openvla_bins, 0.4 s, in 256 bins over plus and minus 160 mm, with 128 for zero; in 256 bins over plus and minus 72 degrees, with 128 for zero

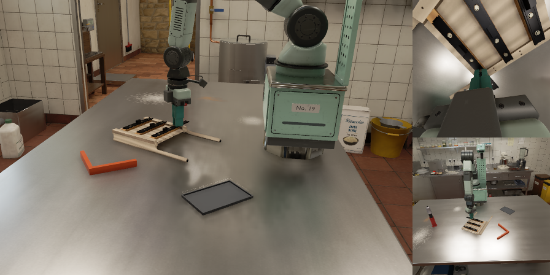R -97 -53 1286, -3 93 36, -51 -32 80, 5. Camera 469, 3 -93 -36

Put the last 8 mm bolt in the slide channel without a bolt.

128 128 126 127 156 139 14
